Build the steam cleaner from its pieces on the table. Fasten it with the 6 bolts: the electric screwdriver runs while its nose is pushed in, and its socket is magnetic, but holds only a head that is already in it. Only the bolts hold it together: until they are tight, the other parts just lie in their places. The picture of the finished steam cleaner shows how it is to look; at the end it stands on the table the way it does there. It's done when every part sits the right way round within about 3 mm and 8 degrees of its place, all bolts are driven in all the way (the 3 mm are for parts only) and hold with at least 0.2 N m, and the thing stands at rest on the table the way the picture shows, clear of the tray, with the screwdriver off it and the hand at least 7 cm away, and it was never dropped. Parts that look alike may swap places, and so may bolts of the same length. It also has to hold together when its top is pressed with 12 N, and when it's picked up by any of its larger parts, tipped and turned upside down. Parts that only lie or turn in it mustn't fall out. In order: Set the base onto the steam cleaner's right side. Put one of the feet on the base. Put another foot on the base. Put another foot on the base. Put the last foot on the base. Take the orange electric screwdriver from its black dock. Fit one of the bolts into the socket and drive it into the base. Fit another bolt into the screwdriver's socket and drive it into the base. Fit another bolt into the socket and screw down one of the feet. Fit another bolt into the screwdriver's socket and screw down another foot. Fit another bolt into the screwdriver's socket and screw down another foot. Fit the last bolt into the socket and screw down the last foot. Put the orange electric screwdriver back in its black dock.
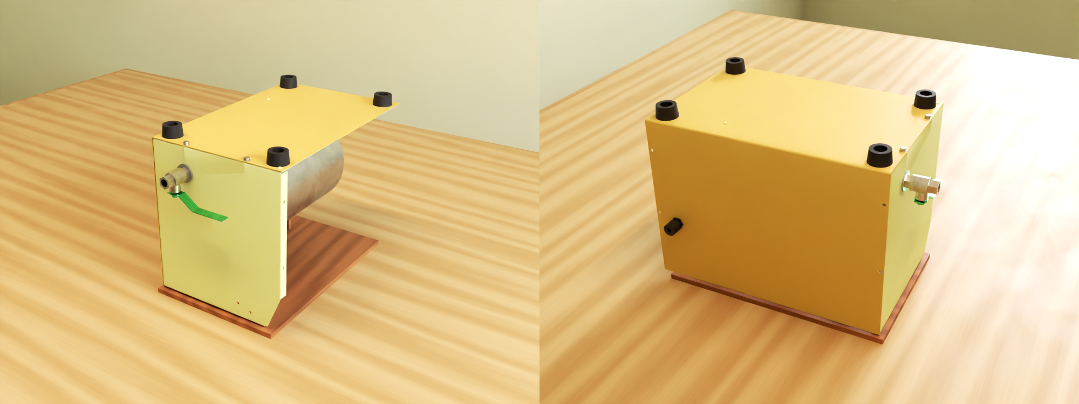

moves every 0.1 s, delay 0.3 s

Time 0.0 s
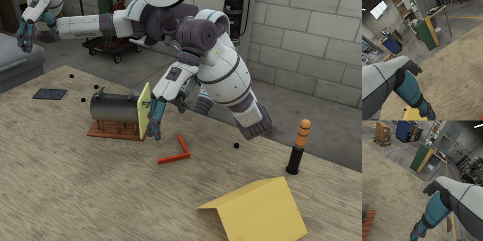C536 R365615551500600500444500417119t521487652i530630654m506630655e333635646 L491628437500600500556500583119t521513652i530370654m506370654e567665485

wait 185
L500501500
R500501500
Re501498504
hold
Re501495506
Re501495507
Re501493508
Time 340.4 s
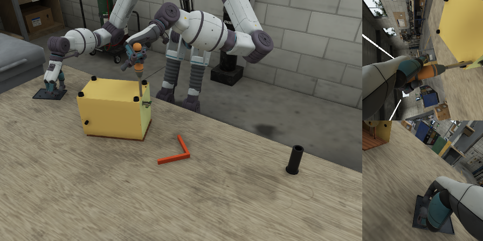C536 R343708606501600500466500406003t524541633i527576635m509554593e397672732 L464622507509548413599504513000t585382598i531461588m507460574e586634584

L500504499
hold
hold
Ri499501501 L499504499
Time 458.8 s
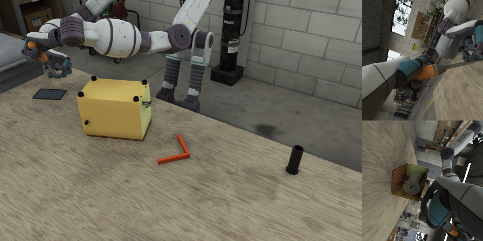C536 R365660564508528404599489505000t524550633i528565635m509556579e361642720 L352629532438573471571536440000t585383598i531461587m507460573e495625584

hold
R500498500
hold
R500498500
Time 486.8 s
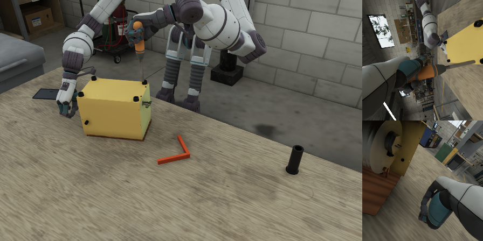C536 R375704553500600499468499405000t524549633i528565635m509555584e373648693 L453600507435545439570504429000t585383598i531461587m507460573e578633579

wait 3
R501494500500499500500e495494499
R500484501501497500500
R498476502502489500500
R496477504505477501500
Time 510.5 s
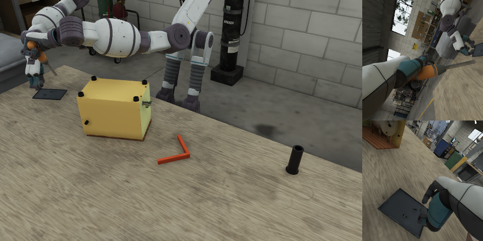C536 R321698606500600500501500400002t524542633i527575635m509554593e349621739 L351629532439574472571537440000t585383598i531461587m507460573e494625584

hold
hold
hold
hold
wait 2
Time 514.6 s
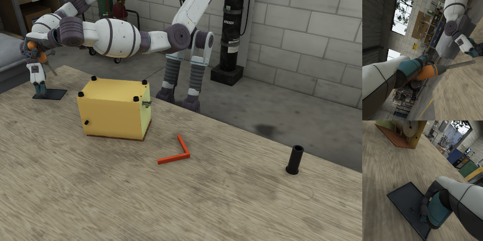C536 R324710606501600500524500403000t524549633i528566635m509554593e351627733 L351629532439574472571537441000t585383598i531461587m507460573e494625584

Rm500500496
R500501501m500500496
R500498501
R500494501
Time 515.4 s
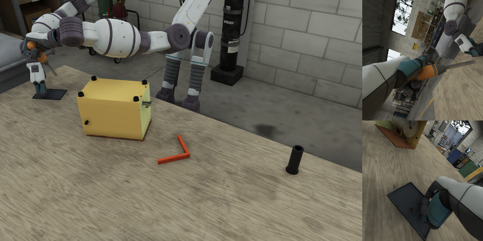C536 R324708607500600500524500403000t524549633i528566634m509554585e350626734 L351629532439574472571537440000t585383598i531461587m507460573e494625584

hold
hold
R500500500
hold
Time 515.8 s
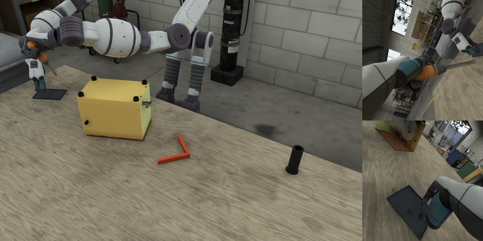C536 R324703607500600500524500403000t524549633i528566634m509554585e350624736 L351629532439574472571537440000t585383598i531461587m507460573e494625584

hold
hold
hold
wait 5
R500498500
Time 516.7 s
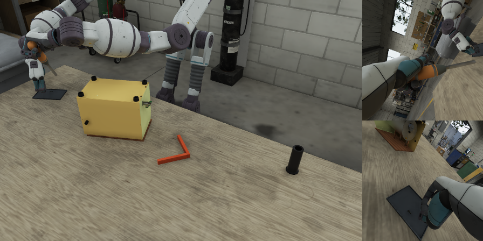C536 R324703607500600500524500403000t524549633i528566634m509554585e350624735 L351629532439574472571537440000t585383598i531461587m507460573e494625584

R502488499499498500500 L500499500
R505479497497494501500
R514476490492484504500
R523478485488475506500e501502496
R527479482485471506500
R526479482483471507500 L500499500
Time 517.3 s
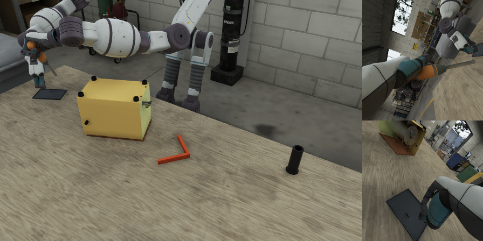C536 R326697605499600496530497405000t524549633i528566635m509554585e349623736 L351629532439574472571537440000t585383598i531461587m507460573e494625584

R526481482480473507500
R526481482479474508500
R525481481477476509500 L500498500500500500500
R525481480476478508500e511519493
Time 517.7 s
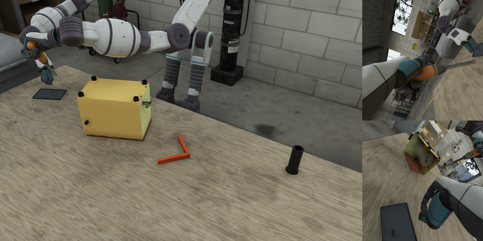C536 R337688597495596471568482428000t524549633i528566635m509554585e350625735 L351629532439574472571537441000t585383598i531461587m507460573e494624584

R525482481474480509500
R525483481473481510500
R525483481472483510500
R523483481471486510500i500497499e521527491
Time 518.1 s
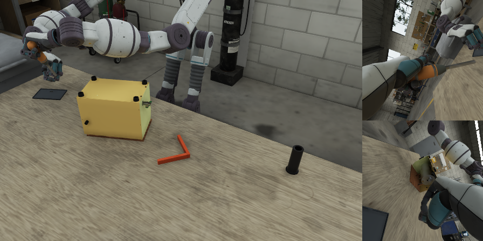C536 R348679587498579439590474464000t524549633i528566635m509554585e355633733 L351629532438574472571537440000t585383598i531461587m507460573e494625584

R523484481470489511500
R520484480472492510500t500503499
R514484479483495506500
R507485479i501497498m500500499e502500481
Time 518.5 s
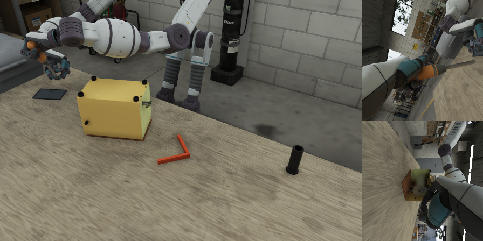C536 R358670577506547412598481497000t524549633i528565635m509554585e362644729 L351629532438573472571537440000t585383598i531461587m507460573e494625584

R502488483t500504499i501496498m500501497
R501493489t501505498
R501497495i501495497m500501497
Rm500500497
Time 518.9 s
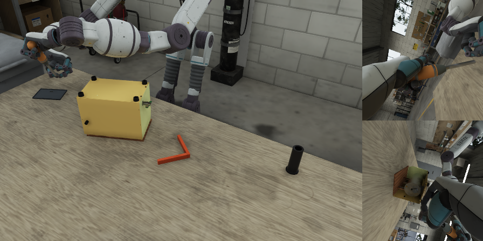C536 R364662568509528404599489506000t524550633i528565635m509554584e368650722 L351628531438573472571537440000t585383598i531461587m507460573e494625584

hold
hold
hold
hold
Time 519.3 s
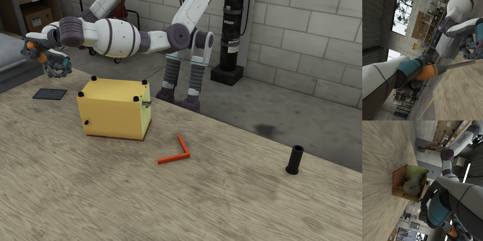C536 R364661566509528404599489506000t524550633i528565635m509555580e368649720 L351629532438573472571537440000t585383598i531461587m507460573e494625584

Rm500501499
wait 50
R500499498t501506497i501493496
R501499496m500500501
R502499495
R502499495
R502498494
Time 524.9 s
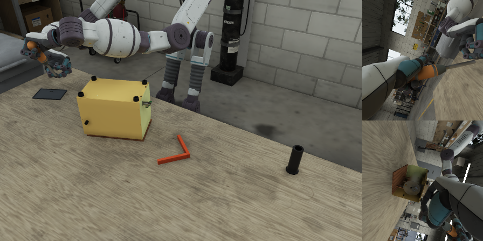C536 R364661566509528404599489506000t524550633i528565635m509556578e368649719 L351629532438573472571537440000t585383598i531461587m507460573e494625584

R502498494m500499500
R501498496
R500498498
R500497499t502506497
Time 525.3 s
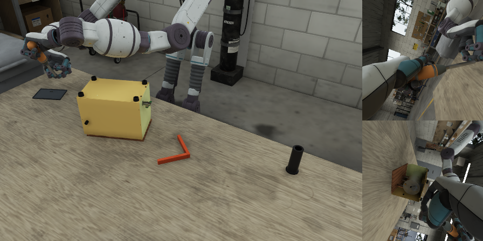C536 R364660563509528404599489506000t524550633i528565635m509556579e368649717 L351629532438573472571537440000t585383598i531461587m507460573e494625584

R500497500
hold
R500498500
R500498500
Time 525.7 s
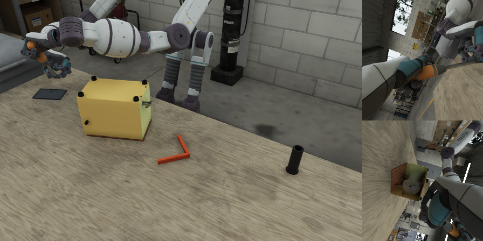C536 R365659562509528405599489506000t524550633i528565635m509555579e368649716 L351629532438573472571537440000t585383598i531461587m507460573e494625584

R500499500
hold
hold
hold
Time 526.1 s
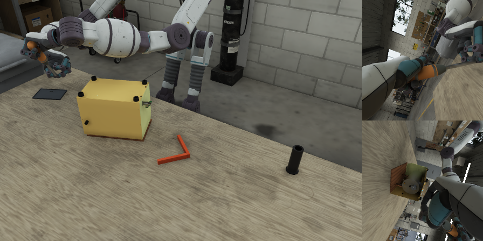C536 R365659562509528405599489506000t524550633i528565635m509555579e368649716 L351629532438574472571537440000t585383598i531461587m507460573e493625584

hold
hold
hold
hold
hold
hold
hold
hold
hold
R500500501
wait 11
R500499500
R500498500
R500497500
hold
R501498499
R500499500 L500499500
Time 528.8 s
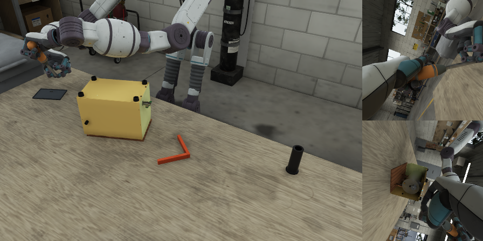C536 R365659562509528405599489506000t524550633i528565635m509555579e368649716 L351629532438574472571537440000t585383598i531461587m507460573e493625584

hold
R500500500
hold
hold
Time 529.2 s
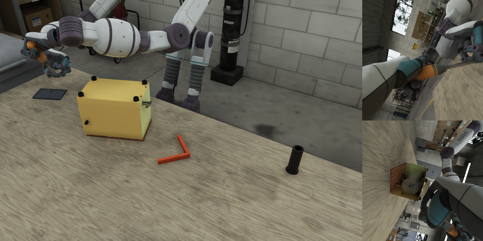C536 R365658562509528404599489506000t524550633i528565635m509555579e368649716 L351628532439574472571537441000t585383598i531461587m507460573e493624584

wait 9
R500500499
hold
R500500499
R500500498
hold
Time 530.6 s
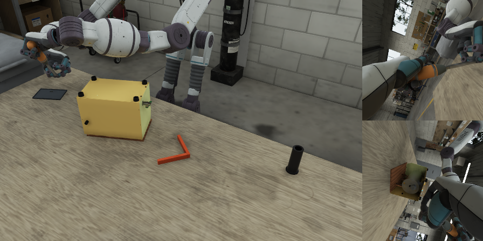C536 R365658562509528404599489506000t524550633i528565635m509555579e368649716 L351628531438574472571537440000t585383598i531461587m507460573e493624584

R499499499501500500500
R499498500507501499500
R500497500513501497500
R501496500516501497500i502493495 L501499501
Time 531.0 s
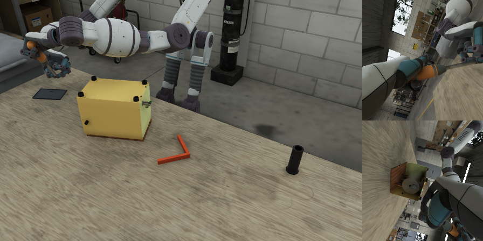C536 R365659561509528404599489506000t524550633i528565635m509555579e368649715 L351628531438574472571537440000t585383598i531461587m507460573e493624584

R501497500517500497500
R500497500517500497500
R500497500516501497500i500494496
R500498500510501499500t499503499i499497498m500500501
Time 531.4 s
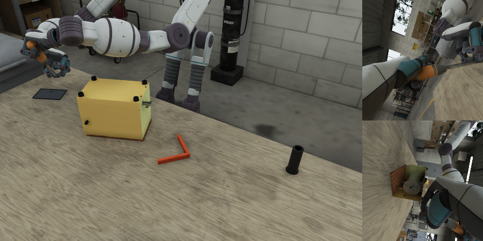C536 R365659561509543410599485502000t525550633i528565635m509555579e364644714 L351628531438574472571537440000t585383598i531461587m507460573e493624584

Rt500502499m500500503
Rm500499504
Rm500499504
Rm500500503
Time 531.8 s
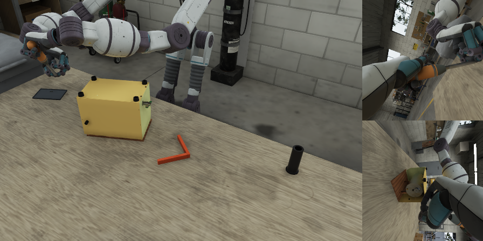C536 R365658562510560421598482498000t524550633i528565635m509555579e359637710 L351628531438574472571537440000t585383598i531461587m507460573e493624584

Rm500500502
hold
Rm500500501
R500499500500501500500
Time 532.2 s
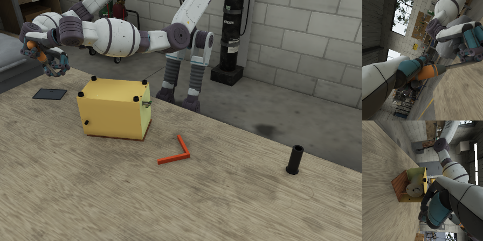C536 R365658562510561421598482498000t524549633i528565635m509555585e359637709 L351628531438574472571537440000t585383598i531461587m507460573e493624584

R500499500501503502500
R501499500501506504500e495496510
R502499500500509506500
R502499500500511507500
R502499500500512507500
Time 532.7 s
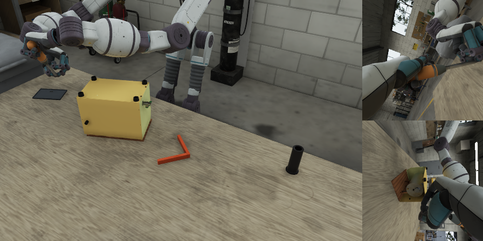C536 R364659562507561421598483496000t524549633i528565635m509554586e359637710 L351628531438574472571537440000t585383598i531461587m507460573e493624584

R503499500500512507500
R502500500501512507500
R502500500500510505500
R501499500500505503500e497495504
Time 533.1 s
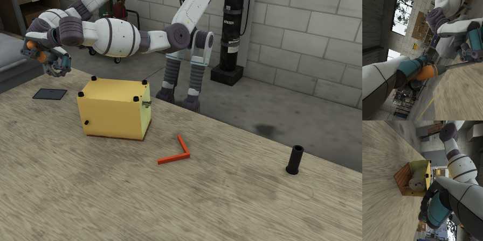C536 R364658562489562422598493481000t524549633i528565634m509554586e357635716 L351628531438574472571537440000t585383598i531461587m507460573e493624584

hold
R500499500
hold
hold
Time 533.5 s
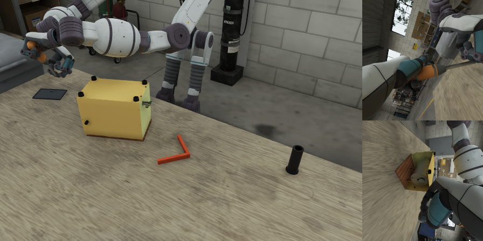C536 R364659562474561425594501467000t525549633i528565634m509554586e355633720 L351628531438574472571537440000t585383598i531461587m507460573e493624584

hold
hold
R500499500m500500499
Rm500500498
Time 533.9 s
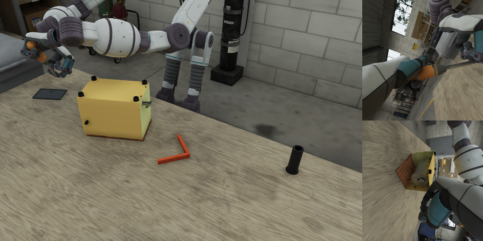C536 R364659562474561425595500467000t525549633i528565634m509554586e355633720 L351628531438574472571537440000t585383598i531461587m507460573e493624584

Rt499503499
R501501501m500500498
R501502502m500501498
R501504503t500502499
R500506504i500498499m500500499
R500507505
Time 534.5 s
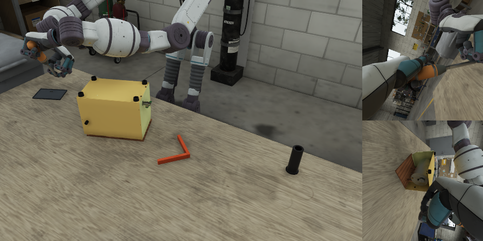C536 R364659562474561425595500467000t524549633i528565634m509555584e355633720 L351628531438574472571537440000t585383598i531461587m507460573e493624584

R500507505
R501507504
R501506503
Rm500500501
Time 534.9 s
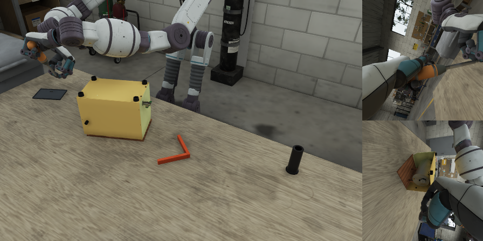C536 R365661563474561425595500467000t524550633i528565634m509555582e355633721 L351629532438574472571537440000t585383598i531461587m507460573e494624584

hold
R500500500
L500499500501500499500
hold
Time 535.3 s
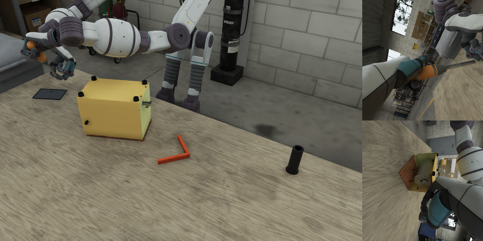C536 R365663565474561425595500467000t524550633i528565634m509555582e356634723 L351628531438573472571537440000t585383598i531461587m507460573e494624584

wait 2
L501499501
hold
R501499503
R503496512
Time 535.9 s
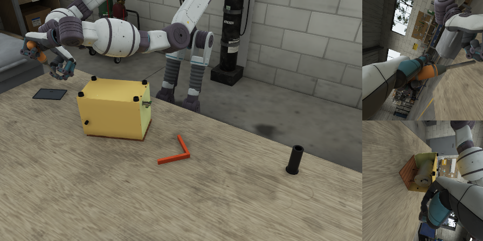C536 R365663565474561425595500467000t524550633i528565634m509555583e356634723 L351628531439574472571537441000t585383598i531461587m507460573e493624584

R502498521502502498500
R493509526507510492500
R484520527512517486500
R478526525514520484500
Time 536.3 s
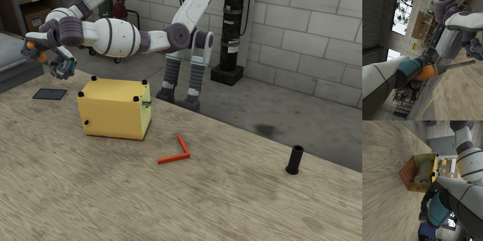C536 R365663568474561426594500467000t524550633i528565634m509555583e355633727 L351629531439574472571537441000t585383598i531461587m507460573e493624584

R476529524514522484500
R476529525514523484500
R477529526514523484500
R477528525513524484500
